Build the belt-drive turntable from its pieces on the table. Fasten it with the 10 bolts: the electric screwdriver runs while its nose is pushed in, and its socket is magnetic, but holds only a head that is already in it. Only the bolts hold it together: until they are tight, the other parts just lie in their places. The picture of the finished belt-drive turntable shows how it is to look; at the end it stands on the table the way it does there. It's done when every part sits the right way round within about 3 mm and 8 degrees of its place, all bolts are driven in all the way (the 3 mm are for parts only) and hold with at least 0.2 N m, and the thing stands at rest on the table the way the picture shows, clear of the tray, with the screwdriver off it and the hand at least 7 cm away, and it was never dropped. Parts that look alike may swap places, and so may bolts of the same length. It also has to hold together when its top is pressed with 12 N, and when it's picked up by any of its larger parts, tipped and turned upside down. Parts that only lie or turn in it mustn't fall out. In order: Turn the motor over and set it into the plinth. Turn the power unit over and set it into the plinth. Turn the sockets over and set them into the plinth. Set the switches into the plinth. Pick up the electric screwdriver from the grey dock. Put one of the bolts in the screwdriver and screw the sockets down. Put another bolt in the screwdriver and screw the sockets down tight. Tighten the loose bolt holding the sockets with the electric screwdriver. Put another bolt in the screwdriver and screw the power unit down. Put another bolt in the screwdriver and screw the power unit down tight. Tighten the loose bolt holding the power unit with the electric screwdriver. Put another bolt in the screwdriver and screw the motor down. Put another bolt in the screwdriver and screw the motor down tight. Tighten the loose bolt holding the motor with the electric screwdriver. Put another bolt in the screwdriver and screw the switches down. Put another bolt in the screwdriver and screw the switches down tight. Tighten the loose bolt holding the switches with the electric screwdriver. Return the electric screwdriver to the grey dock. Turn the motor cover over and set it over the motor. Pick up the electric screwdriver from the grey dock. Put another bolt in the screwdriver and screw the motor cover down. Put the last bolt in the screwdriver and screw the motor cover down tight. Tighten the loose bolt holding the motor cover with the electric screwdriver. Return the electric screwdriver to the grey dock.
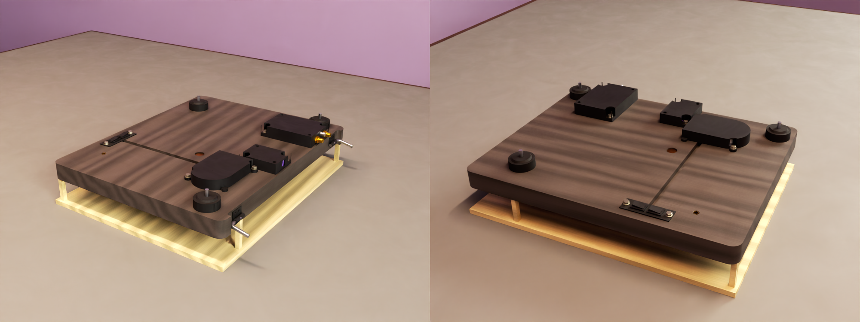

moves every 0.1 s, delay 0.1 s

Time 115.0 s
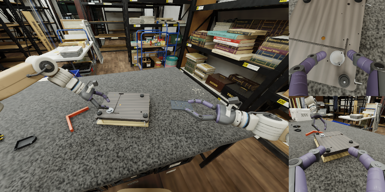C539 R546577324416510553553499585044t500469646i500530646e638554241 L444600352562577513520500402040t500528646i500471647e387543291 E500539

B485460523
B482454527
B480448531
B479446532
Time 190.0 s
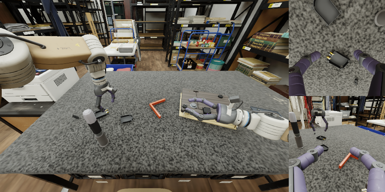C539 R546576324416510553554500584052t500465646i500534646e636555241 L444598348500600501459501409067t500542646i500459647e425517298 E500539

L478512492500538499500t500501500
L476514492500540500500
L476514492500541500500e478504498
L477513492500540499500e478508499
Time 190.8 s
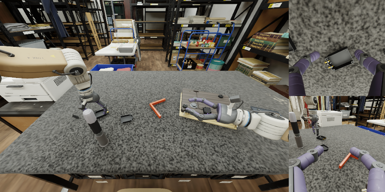C539 R546575324416510553554500584052t500465646i500534646e637555241 L428609344502600500400502494069t500543646i500458647e406519296 E500539

hold
L499499499
hold
hold
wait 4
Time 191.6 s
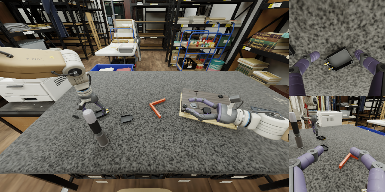C539 R546575324416510553554500584052t500465646i500534646e637555241 L427609344502600500400502499069t500543646i500458647e405519295 E500539

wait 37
Lt500499500i500501500
L500499499500497499500t500496500i500505500
L501499501500491497500t500493500i500510499
L503499503500482494500t500499500i500499500
L504500504499473492500t500502500i500497500
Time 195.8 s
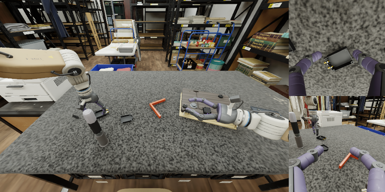C539 R546575324416510553554500584052t500465646i500534646e637555241 L428609345505600500401505489058t500539646i500464646e405520296 E500539

L504500505499467489500
L504500506498463488500i500498500
L503500507497459487500
L501500508496459487500
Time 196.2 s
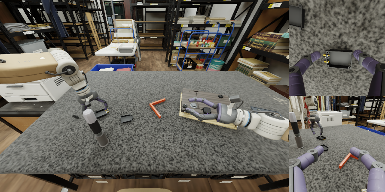C539 R546575324416510553554500584052t500465646i500534646e637555241 L430610348521598504422519440065t500541646i500459646e399525295 E500539

L499500508495460487500
L499501508494460487500
L497501508493460487500
L495500508492460486500
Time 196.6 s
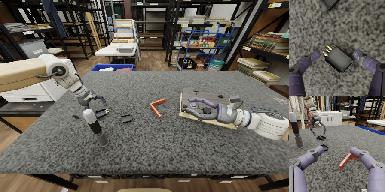C539 R546575324416510553554500584052t500465646i500534646e637555241 L431610352534593512476522405066t500541646i500459647e391533293 E500539

L494500508491459486500
L494500508491461486500
L494503506492468488500e490512493
L495507503495479493500
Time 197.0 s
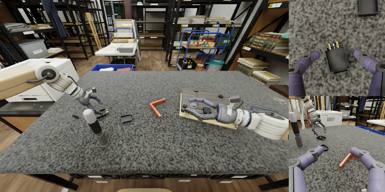C539 R546575324416510553554500584052t500465646i500534646e637555241 L429611356542588523537506407066t500541646i500459647e384541290 E500539

L498509502498488496500
L499509500499495498500
L500506499
hold
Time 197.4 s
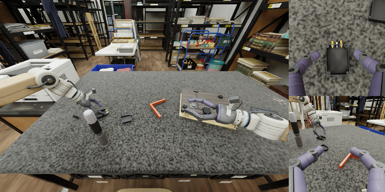C539 R546576325416510553554500584052t500465646i500534646e637556241 L428616357543586526551500414066t500541646i500459647e382545288 E500539

hold
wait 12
L500502498
L499510498
L499515498
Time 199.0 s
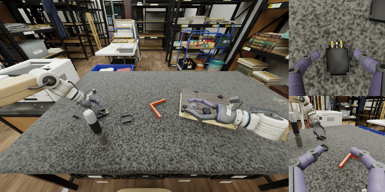C539 R546576325416510553554500584052t500465646i500534646e637556241 L428617357543586526551500414066t500541646i500459647e382545288 E500539

L499514499
L499509499
hold
hold
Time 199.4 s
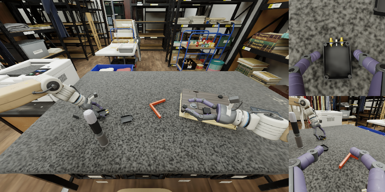C539 R546576325416510553554500584052t500465646i500534646e637556241 L428623357543586526551500414066t500541646i500459647e382549288 E500539

L500499499
hold
hold
Lt500495500i500505500
hold
